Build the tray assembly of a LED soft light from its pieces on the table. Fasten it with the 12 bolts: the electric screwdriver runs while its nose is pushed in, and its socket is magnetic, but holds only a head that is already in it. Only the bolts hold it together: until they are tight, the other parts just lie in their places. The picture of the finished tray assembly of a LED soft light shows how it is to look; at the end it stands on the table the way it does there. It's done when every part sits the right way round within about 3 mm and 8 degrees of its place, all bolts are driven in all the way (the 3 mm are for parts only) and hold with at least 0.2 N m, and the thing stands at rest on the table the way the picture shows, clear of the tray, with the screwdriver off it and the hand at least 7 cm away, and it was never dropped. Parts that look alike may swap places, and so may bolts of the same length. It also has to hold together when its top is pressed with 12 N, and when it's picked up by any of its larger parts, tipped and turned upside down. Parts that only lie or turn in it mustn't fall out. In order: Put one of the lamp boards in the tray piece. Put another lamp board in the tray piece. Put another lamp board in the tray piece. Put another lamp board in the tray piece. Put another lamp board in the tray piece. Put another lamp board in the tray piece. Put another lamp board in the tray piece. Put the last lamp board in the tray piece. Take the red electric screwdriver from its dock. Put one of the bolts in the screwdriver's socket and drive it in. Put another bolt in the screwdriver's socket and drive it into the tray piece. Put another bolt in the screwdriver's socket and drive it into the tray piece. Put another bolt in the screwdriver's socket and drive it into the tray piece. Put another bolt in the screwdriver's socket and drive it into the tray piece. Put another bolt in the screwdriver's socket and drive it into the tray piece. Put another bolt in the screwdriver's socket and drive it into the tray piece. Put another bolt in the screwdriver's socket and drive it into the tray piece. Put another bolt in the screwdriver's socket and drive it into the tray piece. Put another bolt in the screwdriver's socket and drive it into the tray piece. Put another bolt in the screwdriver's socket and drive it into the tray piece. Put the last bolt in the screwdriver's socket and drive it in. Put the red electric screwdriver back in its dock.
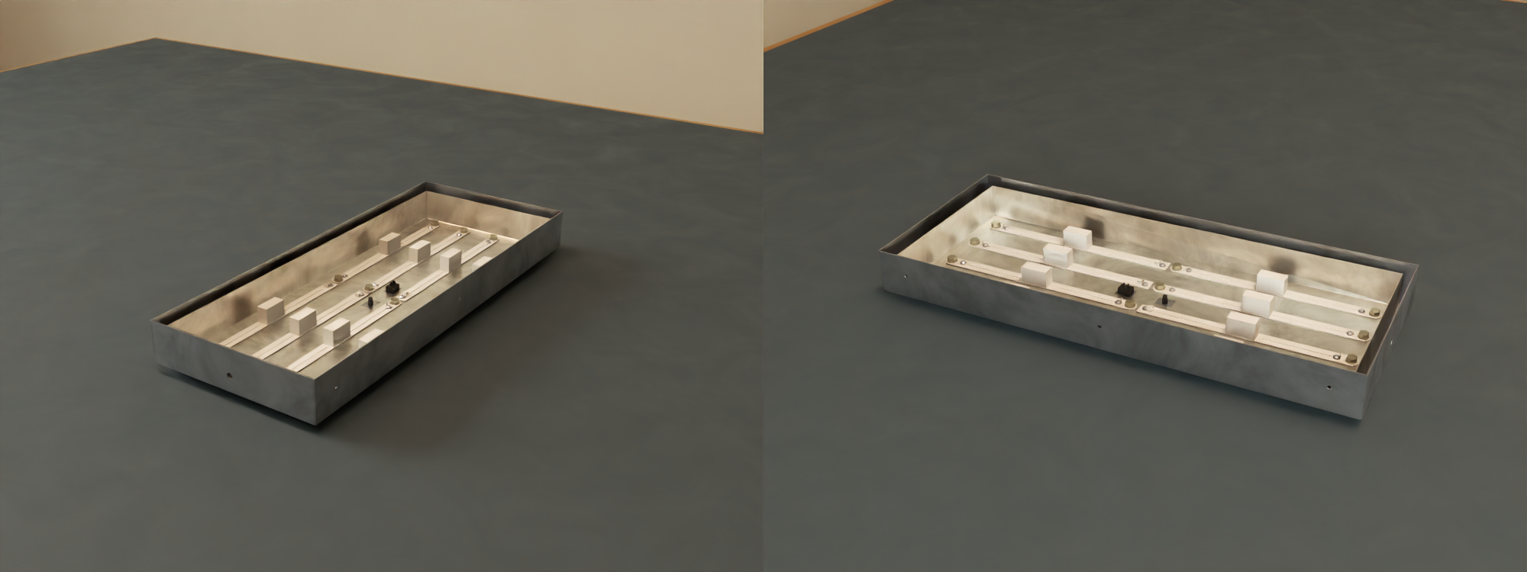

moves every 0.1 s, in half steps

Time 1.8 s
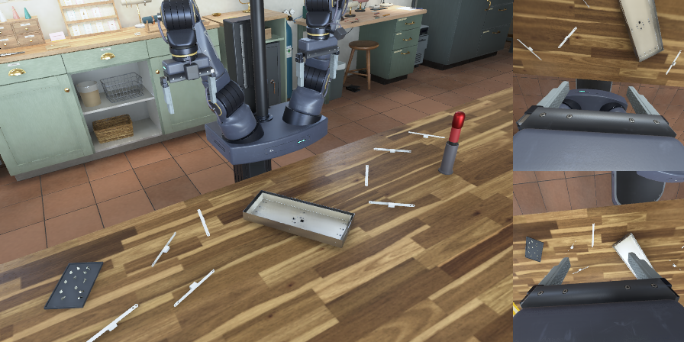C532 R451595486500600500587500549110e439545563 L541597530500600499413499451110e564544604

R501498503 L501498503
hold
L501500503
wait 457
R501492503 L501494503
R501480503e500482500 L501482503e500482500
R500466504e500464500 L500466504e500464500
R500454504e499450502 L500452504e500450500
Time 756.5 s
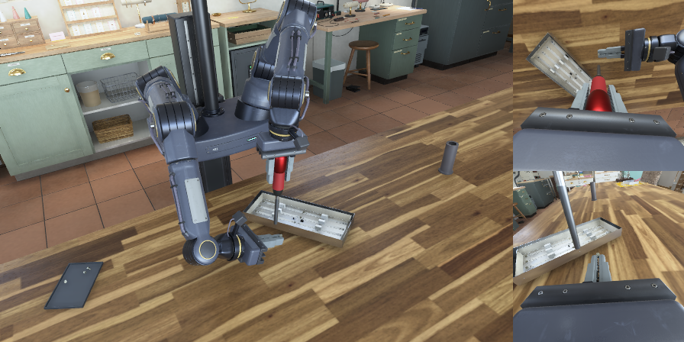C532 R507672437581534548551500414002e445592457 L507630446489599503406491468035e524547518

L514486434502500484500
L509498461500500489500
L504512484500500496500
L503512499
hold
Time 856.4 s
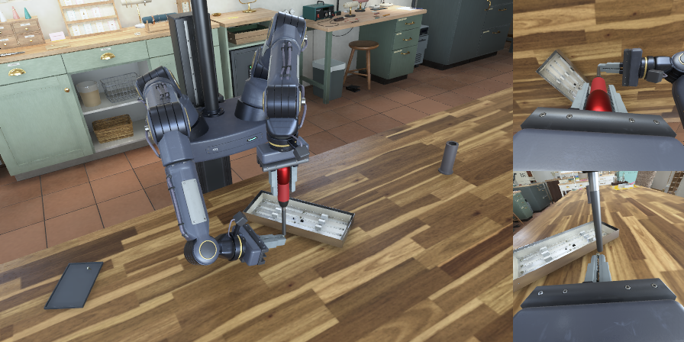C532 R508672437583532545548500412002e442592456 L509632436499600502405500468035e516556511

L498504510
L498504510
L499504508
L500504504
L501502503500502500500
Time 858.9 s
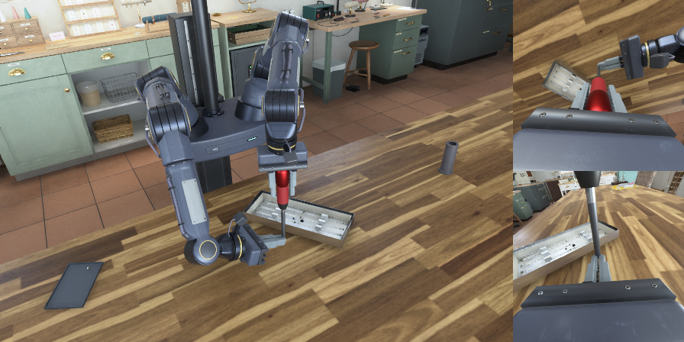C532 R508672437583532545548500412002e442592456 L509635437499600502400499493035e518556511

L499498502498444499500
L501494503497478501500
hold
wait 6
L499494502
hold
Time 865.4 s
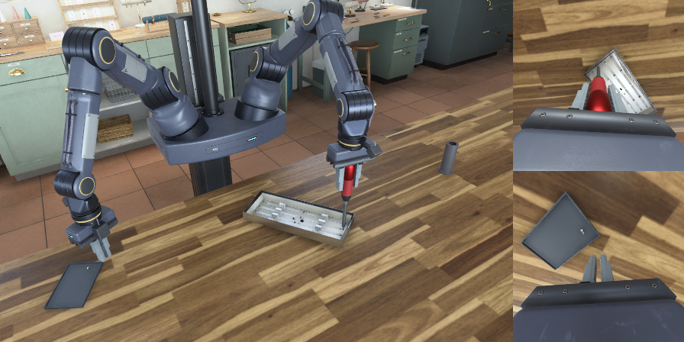C532 R387675428505600498549500587008e399550469 L553646458499600501405499468035e543549525

R434512499498466499500
R464522503500480500500
R490530503
R501522503
hold
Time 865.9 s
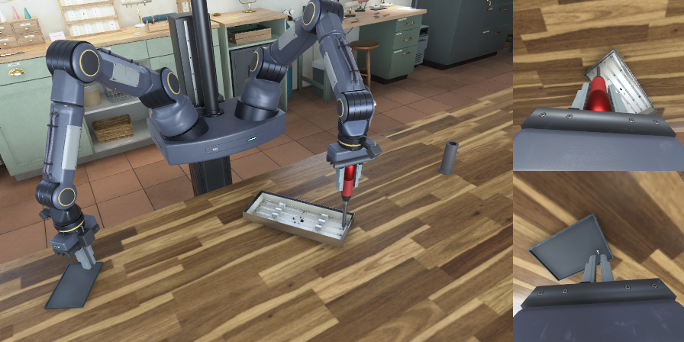C532 R378681427506600498534500594008e391556468 L553646458499600501405499468035e543550525

hold
hold
hold
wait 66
R501502503
R502512501 L503498503
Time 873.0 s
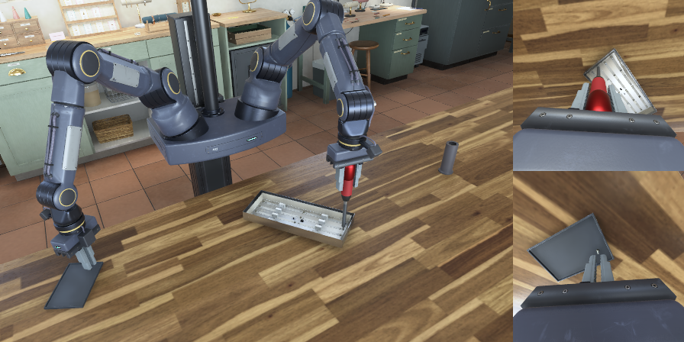C532 R378681427506600498535500594008e391556467 L553646458499600501405499468035e543549525

R502516501
R500514500 L501500503
R499510502 L499502502
R500506504 L501502503
R500504504 L501500503
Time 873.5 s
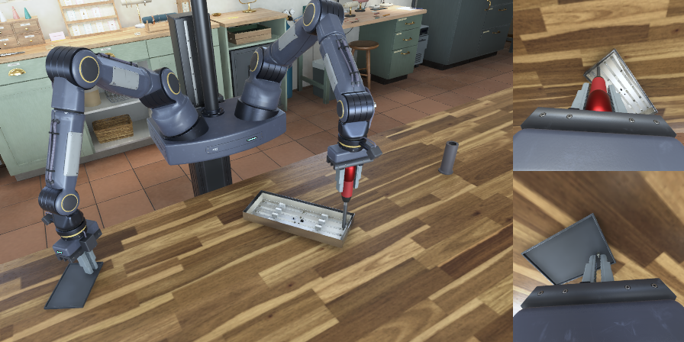C532 R378685427506600498535500594008e391559466 L553647458499600501405499468035e543550524

L500500504
L498500504
hold
hold
hold
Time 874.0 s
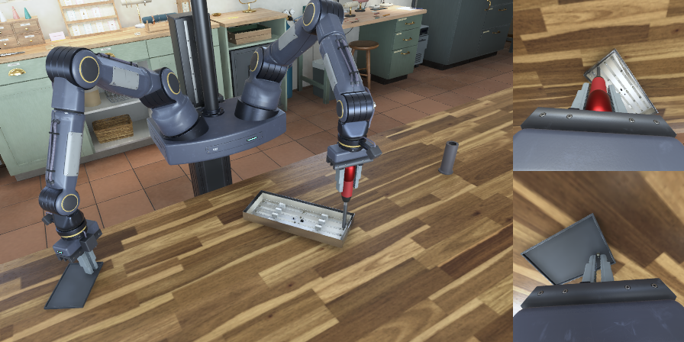C532 R378685427506600498535500594008e390559466 L553647458499600501405499468035e543550524

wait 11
L501498503
R502500501500500500493 L501494503
hold
L499494502
hold
hold
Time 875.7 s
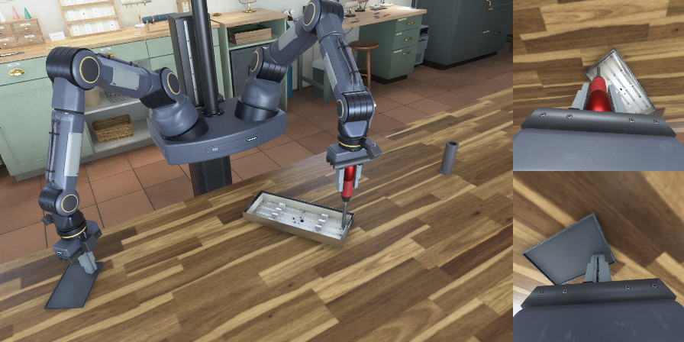C532 R378685427505600498535500594002e391559466 L553647458499600501405499468035e543550524

R500500504
hold
L500498504
hold
L501500503
hold
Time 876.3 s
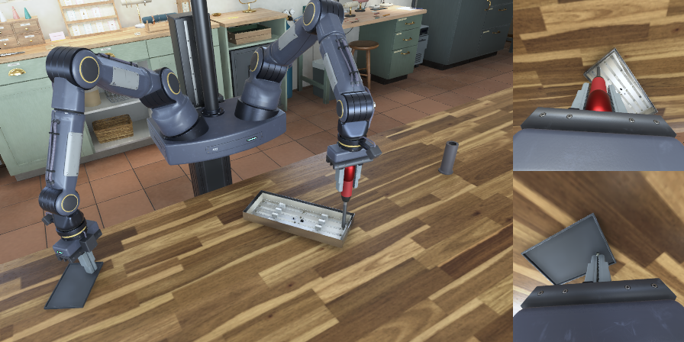C532 R378685427505600498535500594001e391559466 L553647458499600501405499468035e543550525

L501500503
hold
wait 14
L501498503
hold
L501500503
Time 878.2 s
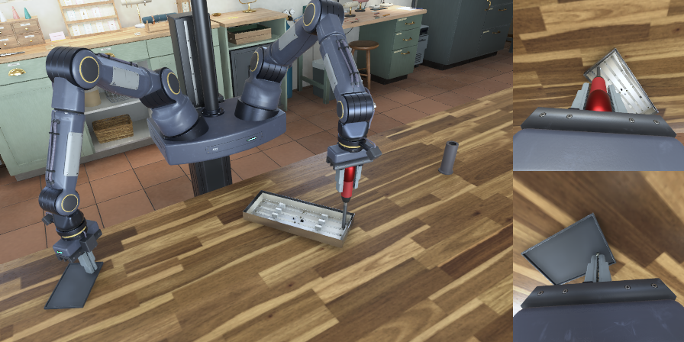C532 R378685427506600498535500594002e391559466 L553647458499600501405499468035e543550524

L501502503
L501502503
L501502503
hold
hold
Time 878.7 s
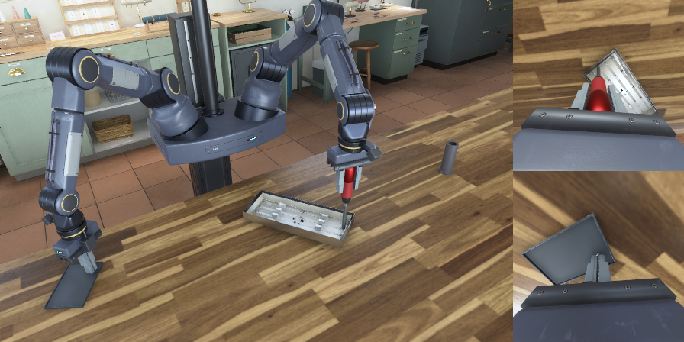C532 R378685427506600498535500594002e391559466 L553648458499600501405499468035e543550524

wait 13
R501498503
R501484503500502500500 L501504503
R507468505500504500500 L500508504
R535464505500518500500 L500510504
R567474506502534501500 L501512503
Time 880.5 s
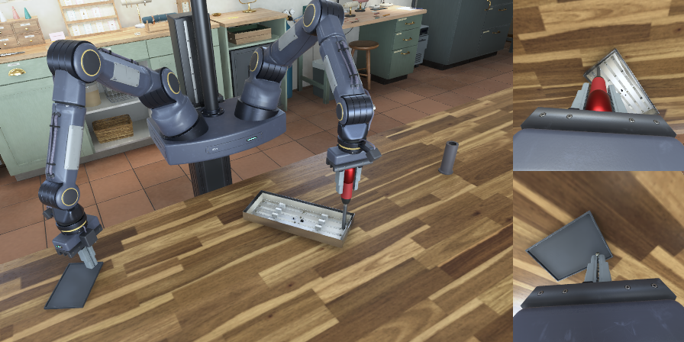C532 R379681428506600498538500593002e393554467 L553649458499600501405499468035e543550524

R591478505503544503500e589476493
R602480503506550507500 L501508503
R604482504511552511500
R604484504517552516500 L501508503
R604486504523552518500
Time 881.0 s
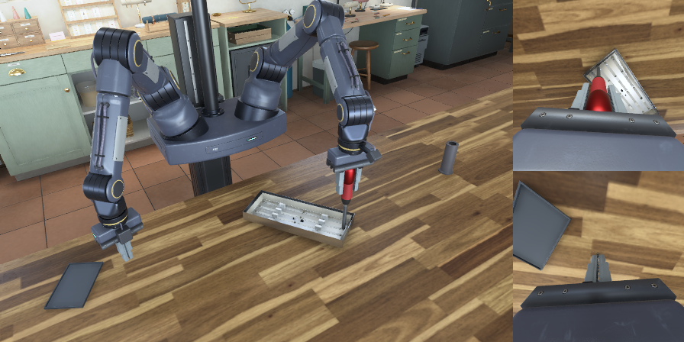C532 R407675429498600505576499565002e422551466 L553649458499600501405499468035e543551524

R606488504529554518500
R605492506534554516500
R607494509535556514500
R608494511535556510500
R611494515539556505500e532572480 L499508502
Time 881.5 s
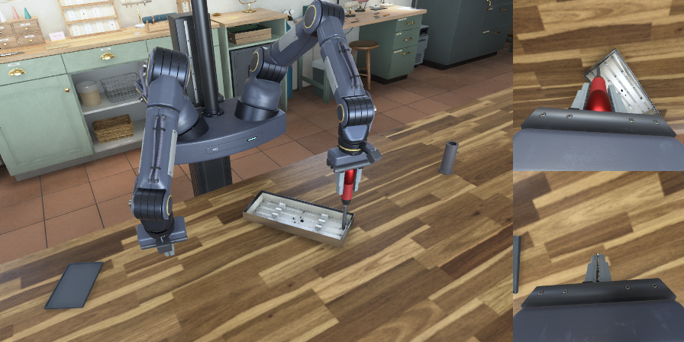C532 R436673430494593537598499519002e446565465 L553649458498600501405499468035e543551524

R611494515541558499500
R609494512540558497500 L501508503
R615494514540560492500
R616494517538560487500
R617496515537560483500 L499508502
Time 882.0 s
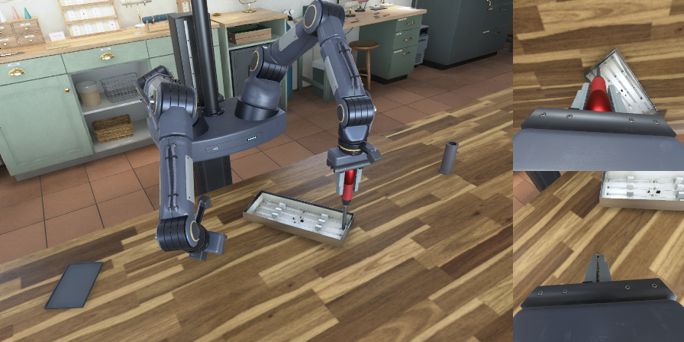C532 R467672434524573564594499466002e446582459 L553649458498600501405499468035e543551524

R616498513534560479500
R618502511532560474500e490536492
R616502513528560473500 Le502510496
R608500510526556474500 L501508503
R593498505521550476500
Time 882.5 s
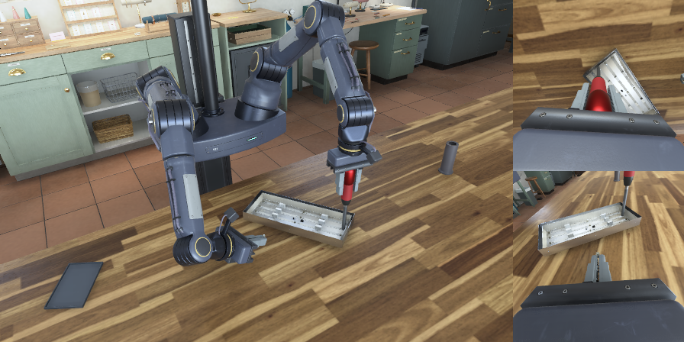C532 R498672438569544558564499423002e444591457 L553650458498600501405499468035e543552524

R566494501514536482500
R543498500510526487500
R520498498
L501508503
hold
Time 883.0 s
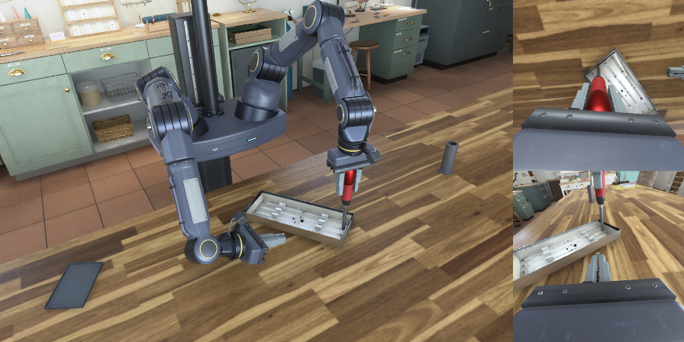C532 R508672438583532546548500412002e443592457 L553650458498600501405499468035e543552524

L500506504
hold
L500506504501502498500
L501506503
L501508503
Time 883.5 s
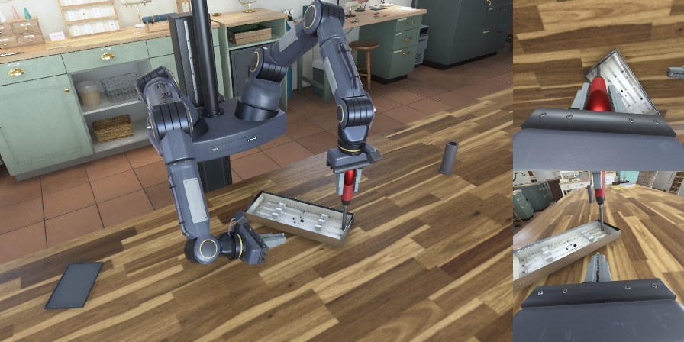C532 R508672438583532546548500412002e443592457 L553650458499600501405499468035e543551524

hold
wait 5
L500502504
L500496506
L498496506
hold
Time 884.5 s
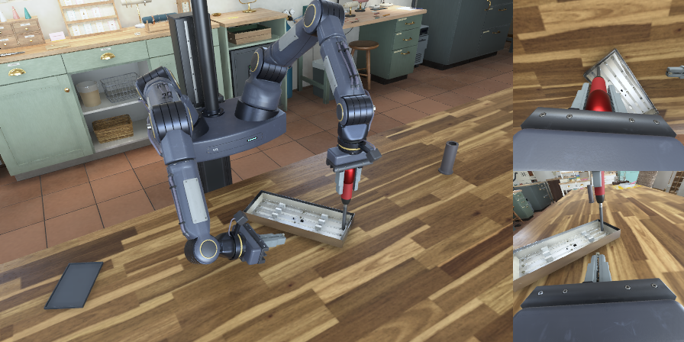C532 R508672438583532546548500412002e443592457 L553649458499600501405499468035e543551524

L500500504
hold
hold
hold
hold
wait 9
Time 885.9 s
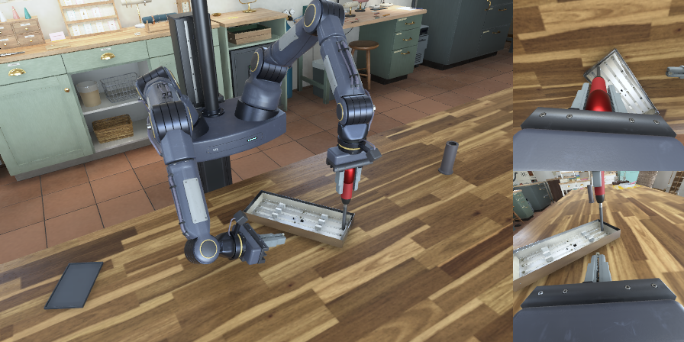C532 R508672438583532546548500412002e443592457 L553649458499600501405499468035e543550524

L494502504500500494500
L487502505499500487500
L475502507498500480500
L468504509494500472500
L464506509494500467500
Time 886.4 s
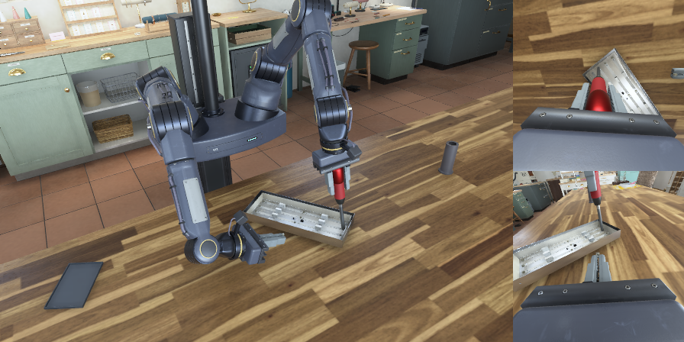C532 R508672438583532546548500412002e443592457 L547649459517599497406515468035e534545523

R501500503500502500500 L464508509494500467500
L470508509496500472500
L477504510496500479500
R499498502 L485500509497500486500
L493494506499500491500
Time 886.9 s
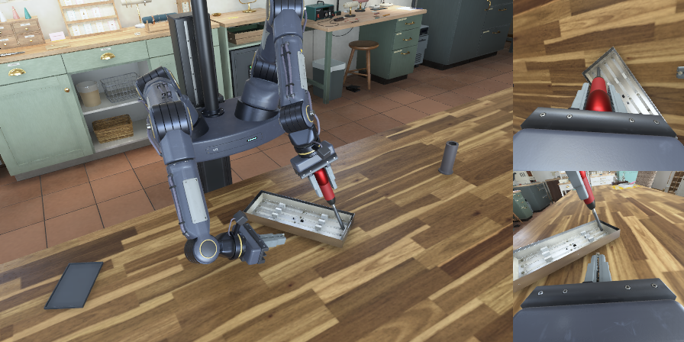C532 R508672438583532545548500412002e443592457 L541651461536593492411532467035e516542521

L498480504
L500466504
L489452495502500505500
L473442482502500512500
L454448469503500519500
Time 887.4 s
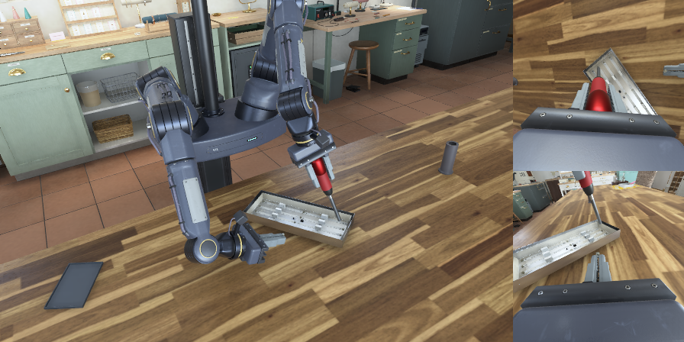C532 R508672438583532545548500412002e443591457 L537640458532595494410528468035e517539524

L436460455504500523500
L429470445505500524500
L426466442505500526500
L425466446505500526500
L427470451505500524500
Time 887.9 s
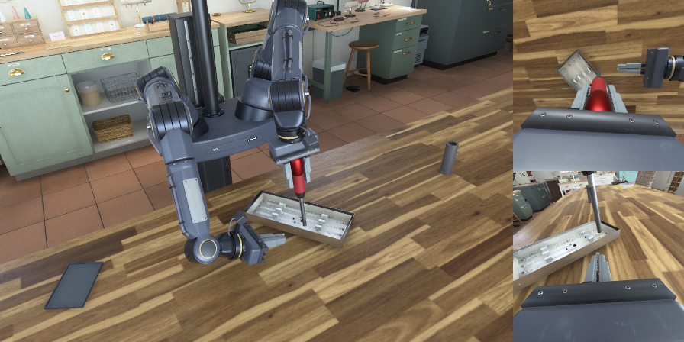C532 R508672438583532545547500412002e443591457 L518632443509600500405509468035e518546518

L439478460504500521500
L456488471502500516500
L474500483501500509500
L488510493
L498512499
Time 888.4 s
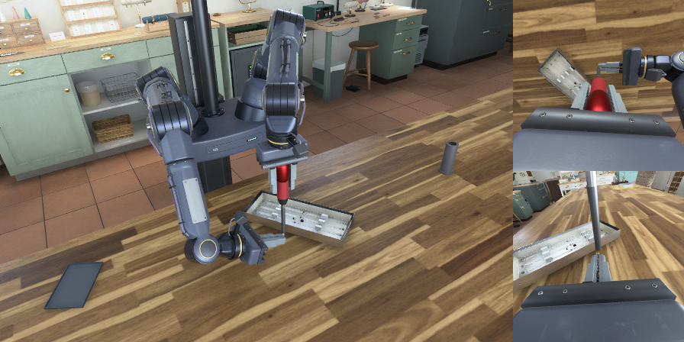C532 R508672438583532545548500412002e443591457 L509632437499600502405500469035e516554512

R501496503
hold
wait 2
L498496504499500502500
hold
L501496503
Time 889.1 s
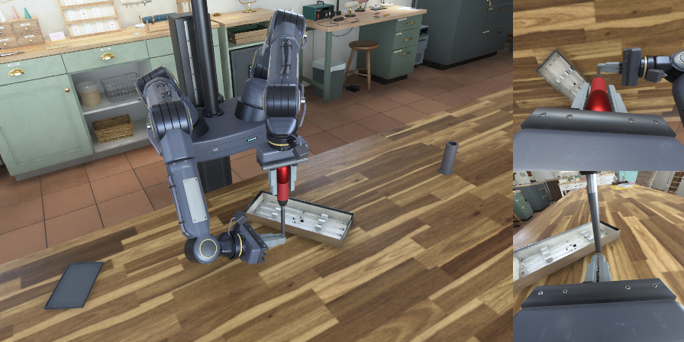C532 R508672438583532545548500412002e443591457 L509632437499600501405499469035e516554512

hold
hold
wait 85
L500498506
L498500510498500499500
L499502508
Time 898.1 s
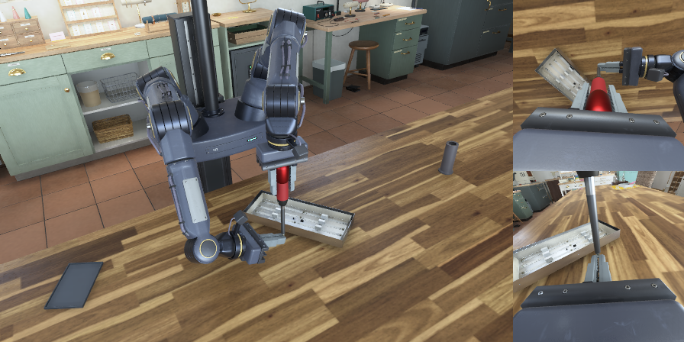C532 R508672438583532545548500412002e443591457 L509633438499600501405499469035e516553512

L500500504
L501502503
L503502503
L503502503500508500500
L501500503500520500500
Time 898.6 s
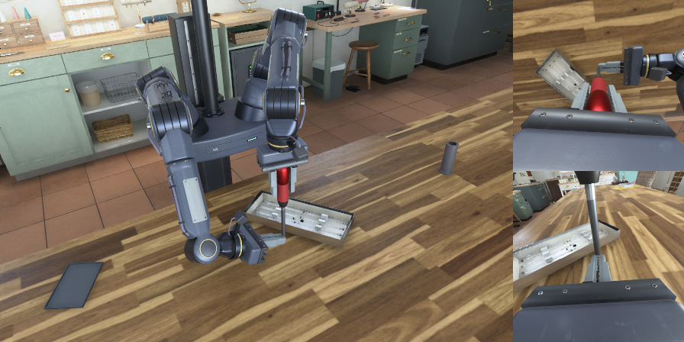C532 R508672438583532545547500412002e443591457 L509634438499600501404499473035e517553512

R499498502 L501498503498540499500
L501498503498560499500
L503496503500576500500
L500498504500586500500
L500498504498594499500
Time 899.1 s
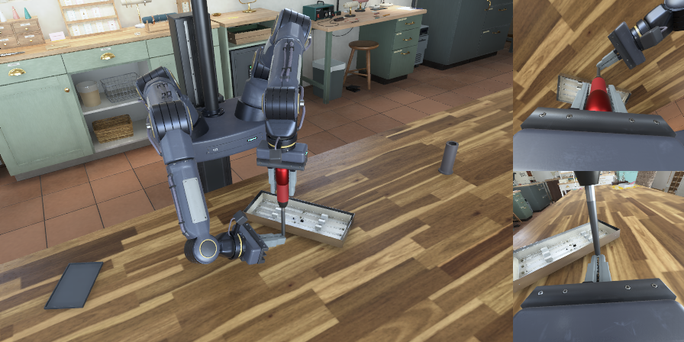C532 R508672438583532545547500412001e443591457 L509634438499600501407499536035e520554512

L498496504500594500500
L500496500500590500500
L500496500500584500500
L500496500500550500500
L501496503498506499500
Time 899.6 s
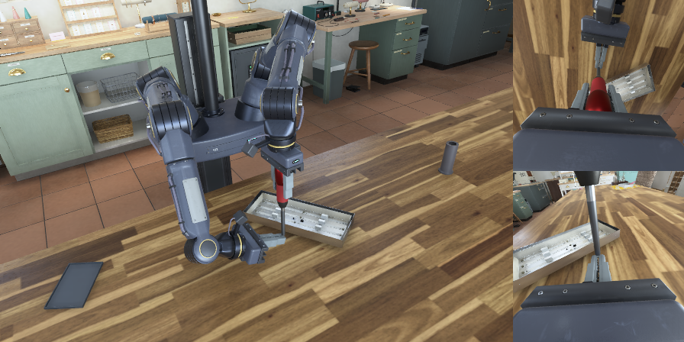C532 R508672438583532545547500412002e443591457 L509634437500600501448499585035e522556512

L501496503497466501500
L501496503498440499500
L499496502498424499500
L498496504498412499500
L499496502498408499500
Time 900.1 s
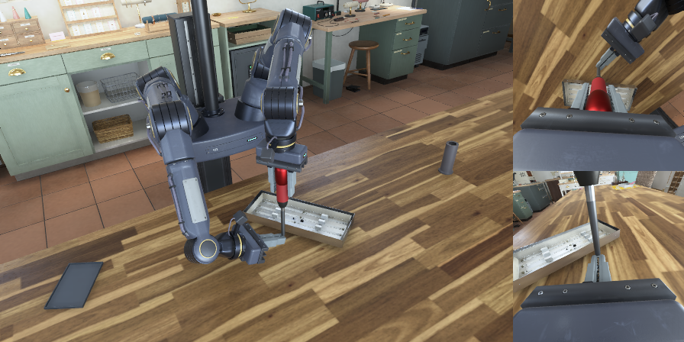C532 R508672438583532545547500412002e443591457 L509634438500600501407499537035e520554512

L501496503500408500500
L501498503500412500500
L501498503498412499500
L500496504498438499500
L501494503499472497500
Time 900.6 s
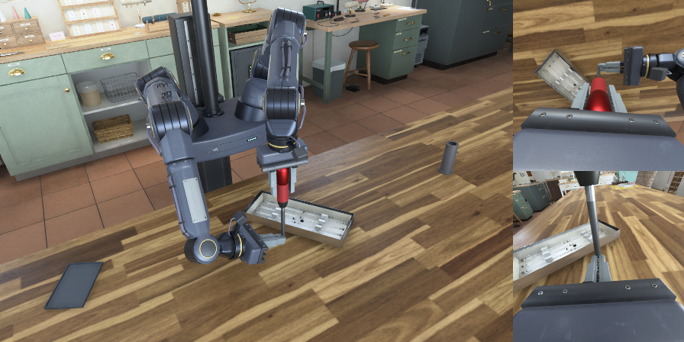C532 R508672438583532545547500412002e443591457 L509634438499600500404499471035e516553512

hold
hold
hold
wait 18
R499500502500500500514 L501496503
R499500502500500500509
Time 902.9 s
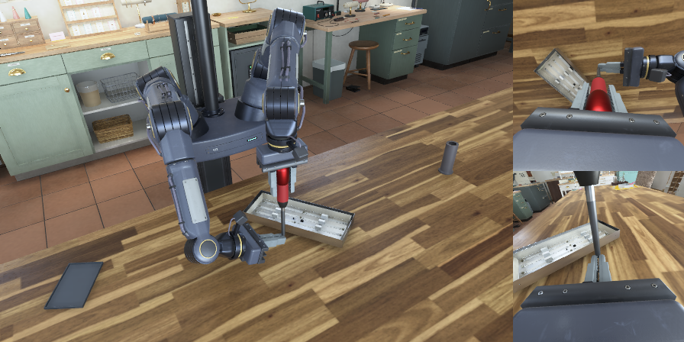C532 R508672438583532545547500412002e443592457 L509634438499600500405499468035e516553512

hold
R500498504
hold
hold
L500492504
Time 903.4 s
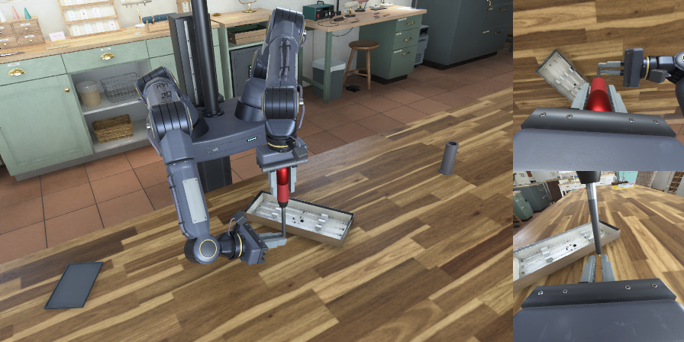C532 R508672438583532545547501412011e443591457 L509634438500600500405500468035e516553512

L502478505
L514472512e519492508
L541482527499500502500
R496494500 L568498540
R486484492 L584504549
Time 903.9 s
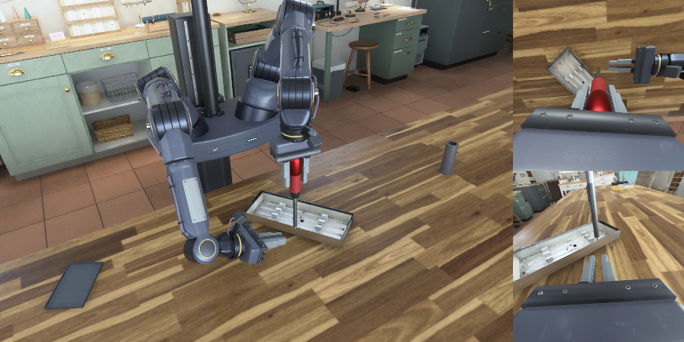C532 R508671438583532545547500412011e443591457 L519631444499600500405499468035e522548517

R467468485498498499500 L590506554
R446448478497498501500 L593508553
R430438482494494504500 L589510547
R417438497484486508500 L590510545
R415444513473476513500e489420517 L589510542
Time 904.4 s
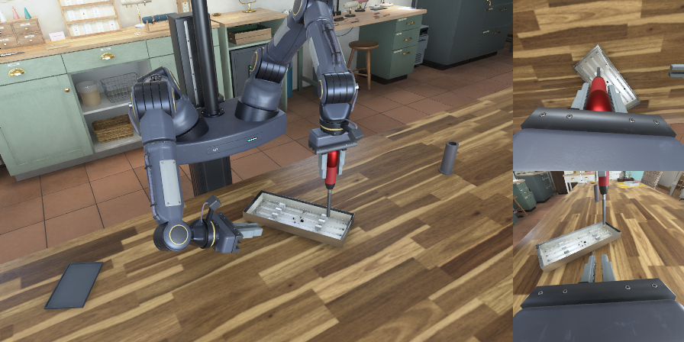C532 R490657434579540548554495416011e436578457 L544634456499600500405499468035e536543526

R413450527467468517500 L584510543
R410456535462464519500 L571516538
R407456538459462520500 L545526527
R410454537461464521500 L518532514
R410454537459462522500 L505534509
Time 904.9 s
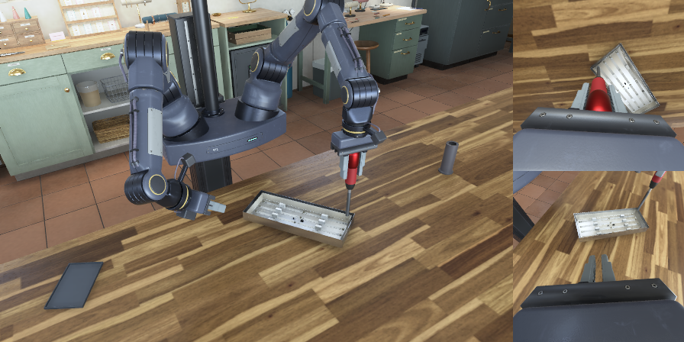C532 R466645442553569549579481441011e434553467 L557641463499600500405499468035e543544530

R410454535459462522500e499410566 L502528505
R411454533459462522500 L500518504
R412454531461462521500 L498508504
R409452532461462523500 L498504504
R410450530461464523500 L498502504
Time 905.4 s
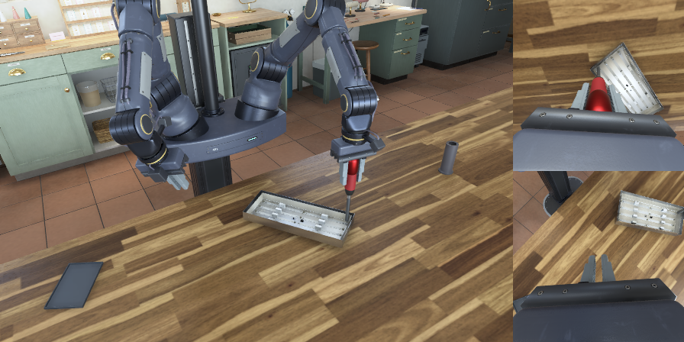C532 R442633450523592531596483479011e429529488 L557646464499600500405499468035e544546529

R410450530459464522500
R413452529461464521500
R418454527464466520500
R433464520470472516500
R454474513478480513500
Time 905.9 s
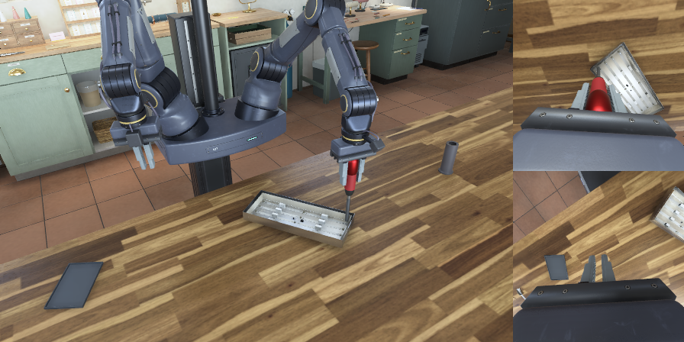C532 R421622457503600504599496511011e408516514 L557646464499600500405499468035e544546529

R473484508487488510500
R488492504493494506500
R497496503
hold
hold
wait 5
